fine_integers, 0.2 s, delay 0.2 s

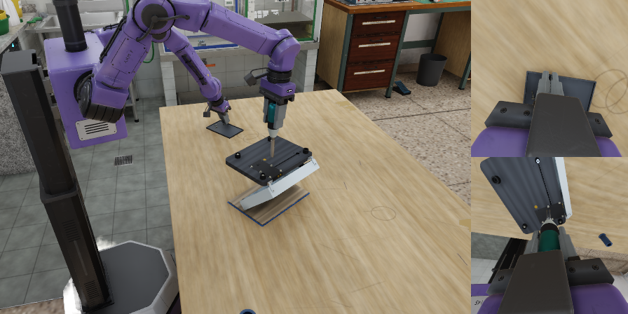R 508 -391 327, -9 -1 -100, 17 -98 0, 35. L 619 212 23, 38 16 -91, 38 -92 0, 5. Base. Camera 7 -1210 827, 35 76 -55, 90 -43 -1
50791,-39109,32732,31224,2723,-1433,3540,61903,21185,2320,-29386,-5834,-6240,528,0,0,0

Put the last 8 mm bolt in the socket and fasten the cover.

50751,-39084,32847,31220,2750,-1407,61,61797,21216,1913,-29388,-5838,-6254,764,-3,2,1
